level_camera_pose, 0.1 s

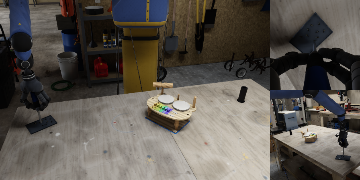R -521 669 965, 2 100 -4, 99 -3 -14, 12, tips 0 -20 158, 15 15 159, -15 14 159. Base. Camera 793, 0 50 87, 100 0 0
R370667491502600496599497486012t500500500i500500500m500500500 B500500500

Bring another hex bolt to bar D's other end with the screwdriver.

R369668492502600496599497486000t500516491i500485491m500488494
